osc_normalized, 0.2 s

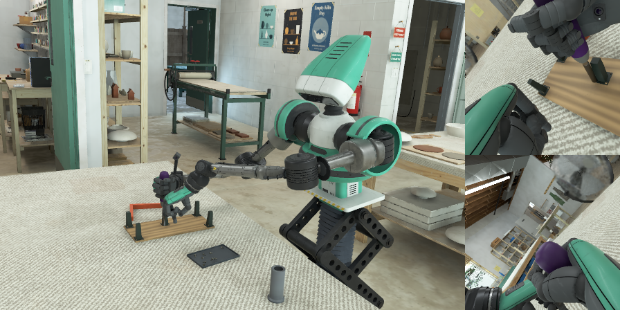R 595 -193 183, -1 99 11, 100 0 9, 0, tips 35 62 104, 20 35 72, 5 36 68, -10 32 63, -22 31 60. L 601 -125 83, 0 1 -100, -87 50 1, 0, tips 21 -44 81, 17 -48 124, 6 -43 74, -10 -40 66, -22 -39 60. Base. Camera 1114 1171 686, -47 -84 -25, -88 48 5

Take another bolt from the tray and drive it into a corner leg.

[0.000, 0.000, 0.000, 0.000, 0.000, 0.000, 1.00, 0.000, 0.000, 0.000, 0.000, 0.000, 0.000, 0.000, 0.000, 0.000, 0.000, 0.000, 0.000, 0.000, 0.000, 0.000, 0.000, 0.000, 0.000, 0.000, 0.000, 0.000, 1.00, 0.000, 0.000, 0.000, 0.000, 0.000, 0.000, 0.000, 0.000, 0.000, 0.000, 0.000, 0.000, 0.000, 0.000, 0.000, 0.000, 0.000, 0.000]
